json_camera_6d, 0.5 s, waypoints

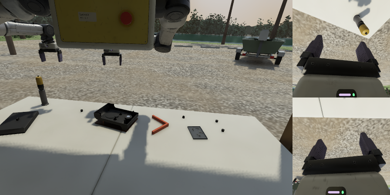R -223 -227 1031, -3 92 39, -100 0 -8, 94. L -612 -246 1013, -3 91 40, -100 0 -8, 94. Base. Camera 1287, 3 -92 -40
{"right": {"position": [-0.223, -0.227, 1.031], "rotation": [0.071, 0.394, -0.917, -0.997, -0.004, -0.079], "gripper": 0.094}, "left": {"position": [-0.612, -0.246, 1.013], "rotation": [0.070, 0.404, -0.912, -0.997, 0.001, -0.076], "gripper": 0.094}, "base": [0.000, 0.000, 0.000]}

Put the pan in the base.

{"right": {"position": [-0.223, -0.227, 1.031], "rotation": [0.073, 0.394, -0.916, -0.997, -0.004, -0.081], "gripper": 0.094}, "left": {"position": [-0.612, -0.246, 1.012], "rotation": [0.069, 0.402, -0.913, -0.997, -0.001, -0.075], "gripper": 0.094}, "base": [-0.002, -0.015, 0.068]}
